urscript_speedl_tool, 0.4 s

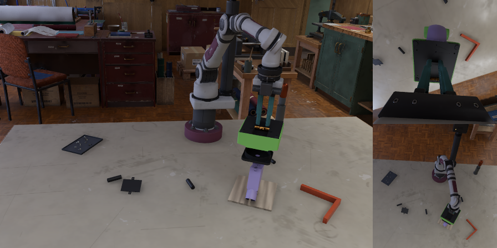R 247 409 968, 2 100 5, 94 0 -34, 17. Camera 674, 1 40 92, 100 -3 0

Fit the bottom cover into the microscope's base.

speedl(in_tool([0.003, 0.001, 0.011, -0.01, -0.12, 0.00]), a=5)
rq_move(225)
